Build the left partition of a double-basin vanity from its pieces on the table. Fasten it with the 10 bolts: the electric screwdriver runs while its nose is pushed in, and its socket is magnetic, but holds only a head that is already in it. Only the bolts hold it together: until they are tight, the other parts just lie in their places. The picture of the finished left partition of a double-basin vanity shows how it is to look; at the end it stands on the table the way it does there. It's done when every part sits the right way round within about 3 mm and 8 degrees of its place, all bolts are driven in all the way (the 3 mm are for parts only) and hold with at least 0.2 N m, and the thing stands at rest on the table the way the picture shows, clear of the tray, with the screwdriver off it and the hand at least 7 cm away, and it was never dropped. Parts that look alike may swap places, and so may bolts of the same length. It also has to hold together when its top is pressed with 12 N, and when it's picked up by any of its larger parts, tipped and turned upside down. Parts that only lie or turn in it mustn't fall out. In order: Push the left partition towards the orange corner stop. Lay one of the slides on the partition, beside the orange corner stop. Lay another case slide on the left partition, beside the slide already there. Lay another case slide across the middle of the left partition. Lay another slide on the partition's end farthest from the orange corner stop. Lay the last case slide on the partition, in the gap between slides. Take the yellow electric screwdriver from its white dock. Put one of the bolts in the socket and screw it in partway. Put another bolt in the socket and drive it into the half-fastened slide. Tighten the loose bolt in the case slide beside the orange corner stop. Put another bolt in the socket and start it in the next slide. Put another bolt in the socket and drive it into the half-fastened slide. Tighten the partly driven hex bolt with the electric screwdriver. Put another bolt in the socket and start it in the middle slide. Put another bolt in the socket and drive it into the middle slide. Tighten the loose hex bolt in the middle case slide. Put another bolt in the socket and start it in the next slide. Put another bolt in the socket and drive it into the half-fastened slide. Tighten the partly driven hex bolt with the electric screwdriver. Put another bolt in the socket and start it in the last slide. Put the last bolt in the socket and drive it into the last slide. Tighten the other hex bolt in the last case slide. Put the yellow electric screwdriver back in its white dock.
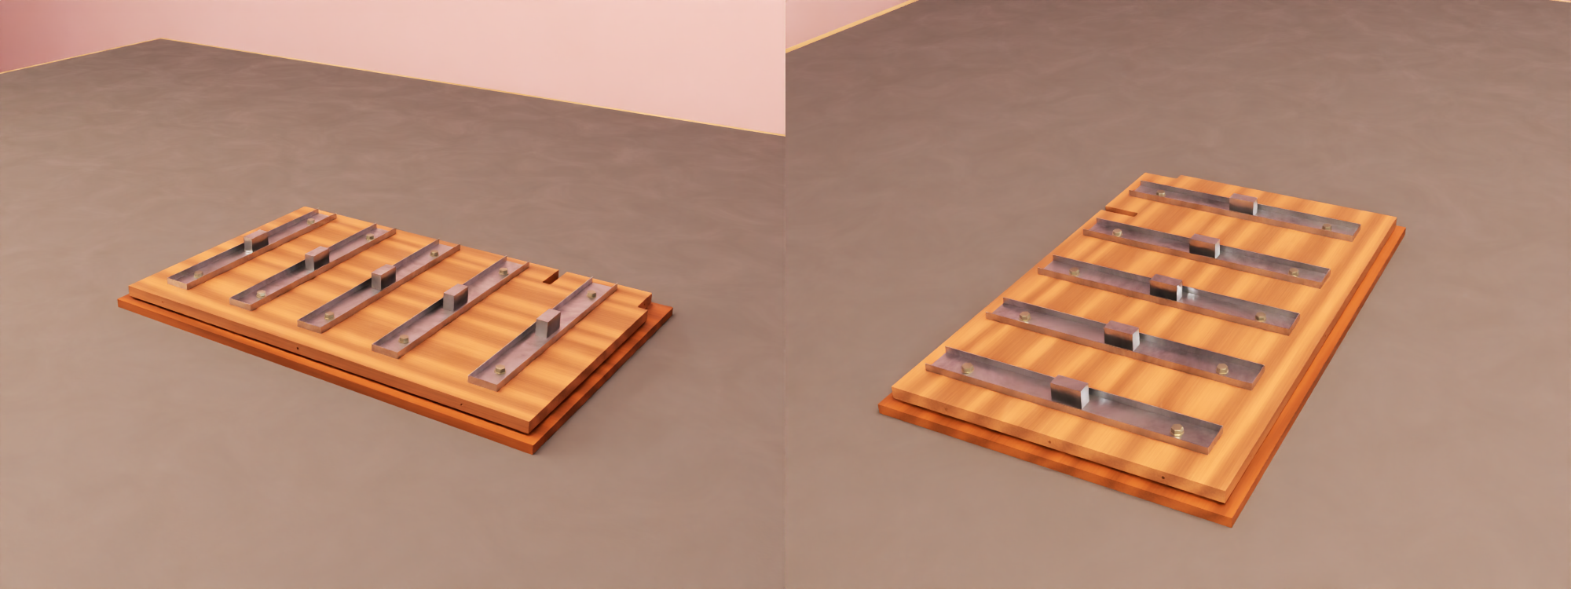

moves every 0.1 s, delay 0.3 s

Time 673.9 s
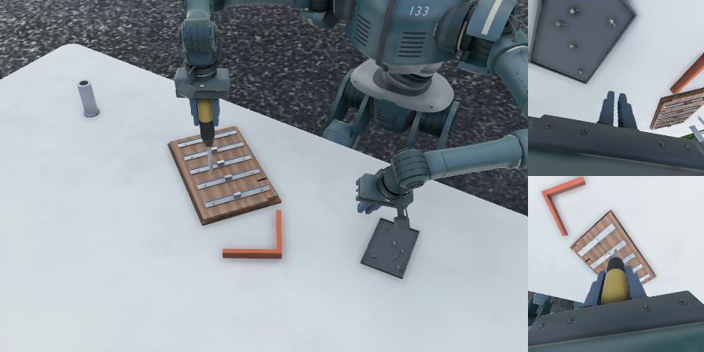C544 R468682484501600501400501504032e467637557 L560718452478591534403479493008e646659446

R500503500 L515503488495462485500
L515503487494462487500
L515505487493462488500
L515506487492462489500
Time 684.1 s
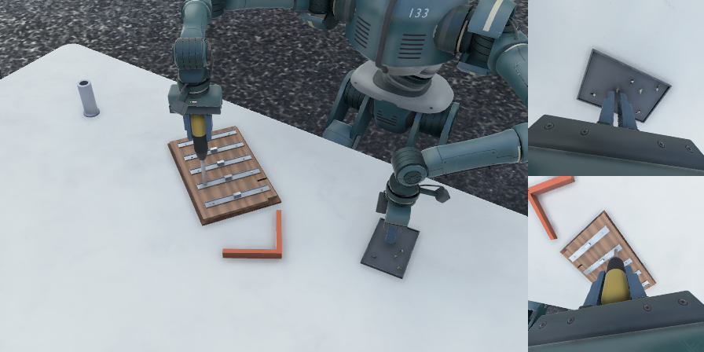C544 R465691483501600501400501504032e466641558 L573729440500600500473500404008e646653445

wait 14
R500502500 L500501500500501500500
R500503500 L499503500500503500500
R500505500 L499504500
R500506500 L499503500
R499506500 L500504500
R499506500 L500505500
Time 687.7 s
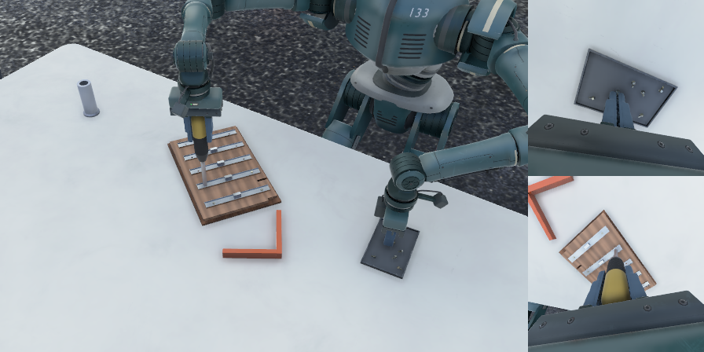C544 R465693483501600501400501504032e466642557 L573732440500600500471500404002e645655445

L500501500
hold
hold
hold
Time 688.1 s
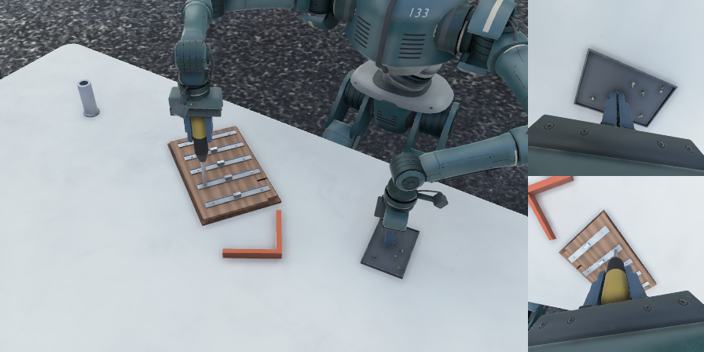C544 R465693483501600501400501504032e466642557 L573732440500600500471500404002e645655445

hold
hold
hold
hold
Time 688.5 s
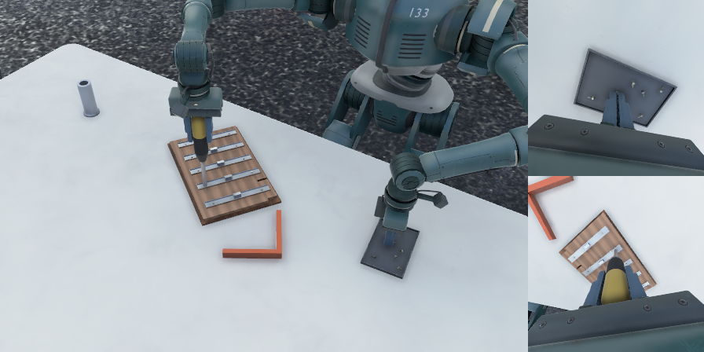C544 R465693483501600501400501504032e466642557 L573732440500600500471500404002e645655445

hold
hold
hold
hold
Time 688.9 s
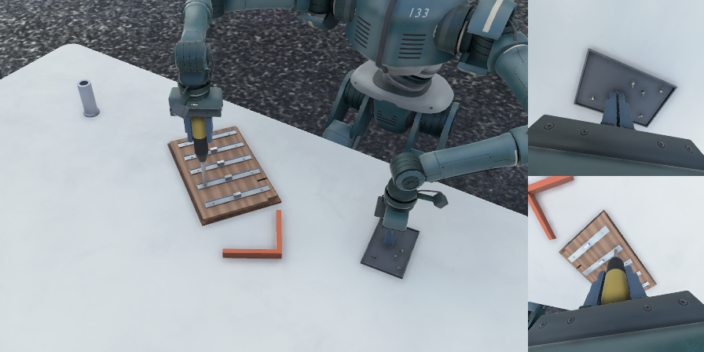C544 R465693483501600501400501503033e466642557 L573732440500600500471500404002e645655445

hold
hold
hold
hold
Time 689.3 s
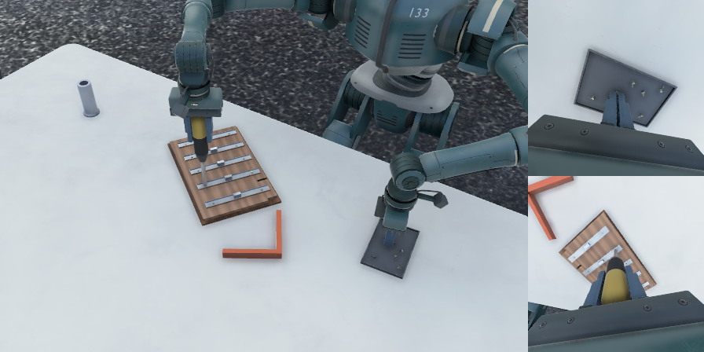C544 R465693483501600501400501504033e466642557 L573732440500600500471500404002e645655445

hold
R499502500
R499500500
R499498500
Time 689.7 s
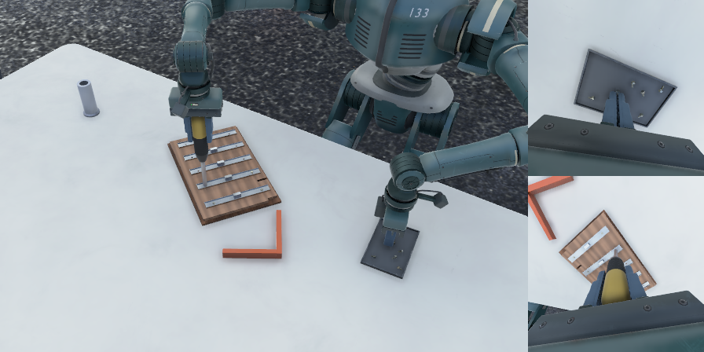C544 R465693483501600501400501504033e466642557 L573732440500600500471500404002e645655445

R500498500500498500500
R500499500500497500500
R500498500500497500500
R500497500500498500500
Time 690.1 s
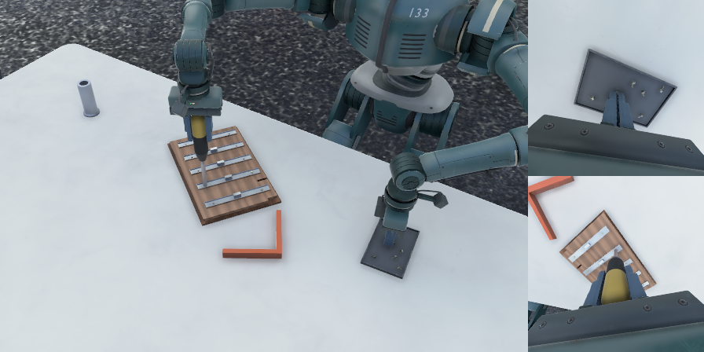C544 R465692483501600501400501504033e466641557 L573732440500600500471500404002e645655445

R500497500500498500500
R500495500
hold
R500495500
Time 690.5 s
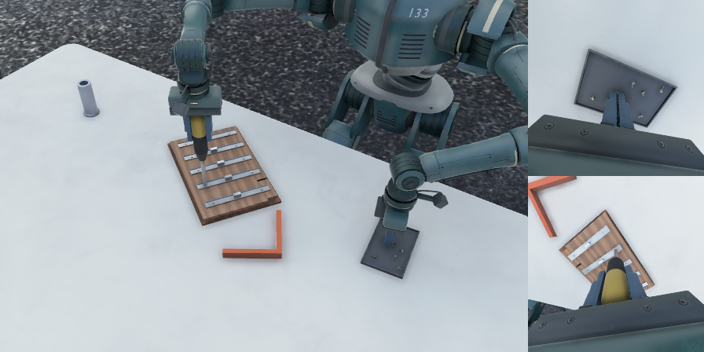C544 R464692483501600501400501500033e466641558 L573732440500600500471500404002e645655445

hold
hold
hold
hold
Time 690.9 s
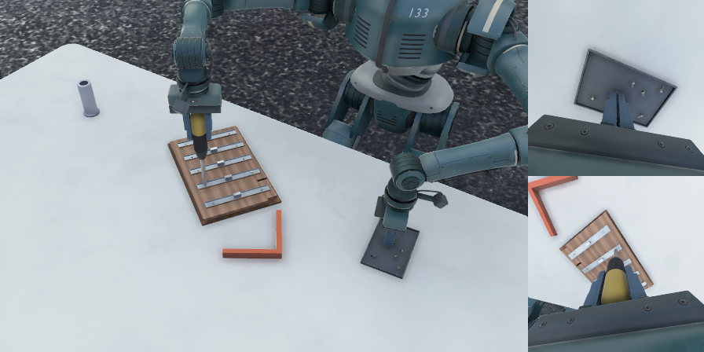C544 R464691483501600501400501499033e466641558 L573732440500600500471500404002e645655445

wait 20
R501496500
R503492501
R512490504
R522492508500501500500
R532495512500502500500
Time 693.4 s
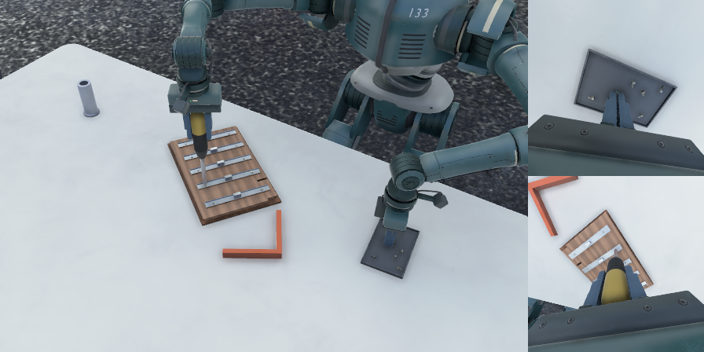C544 R465690483501600501400501499033e466641558 L573732440500600500471500404002e645655445

R538497515500502500500
R542498517500502500500
R542499517500502500500
R537501515501502500500
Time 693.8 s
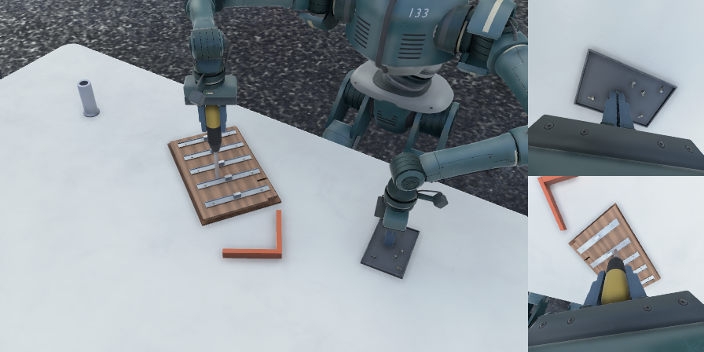C544 R475687487500600501400500501033e466640560 L573732440500600500471500404002e645655445

R530503512501502499500
R518505507
R507507503
R501506501500500500500
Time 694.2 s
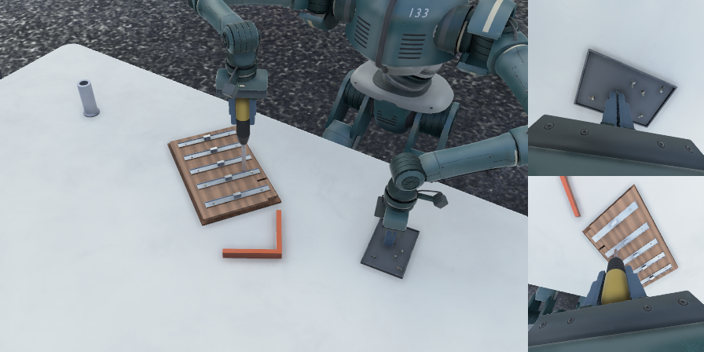C544 R491688494500600501400500503033e465639563 L573732440500600500471500404002e645655445

R500504500e500498501
R500503500
R500502500
R500502500
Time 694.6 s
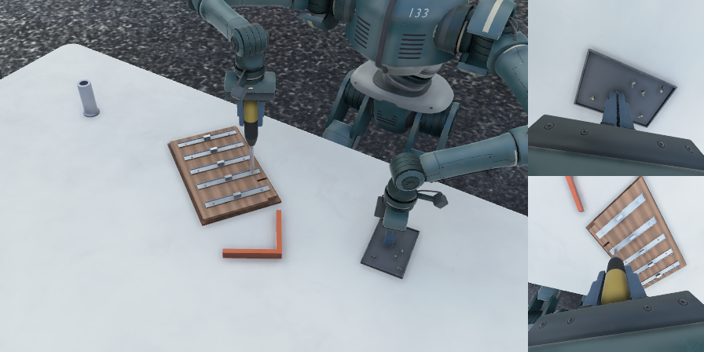C544 R494690495501600501400501504033e465641563 L573732440500600500471500404002e645655445

R500503500
R500505499
R500506499
R499506499
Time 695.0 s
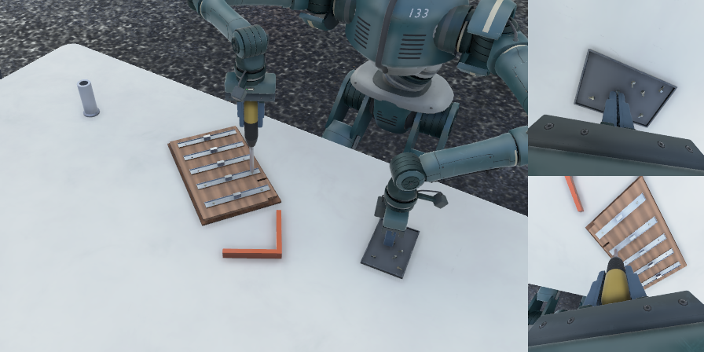C544 R494691495500600501400500504033e465640564 L573732440500600500471500404002e645655445

R499506500
R500506500
R500506500
hold
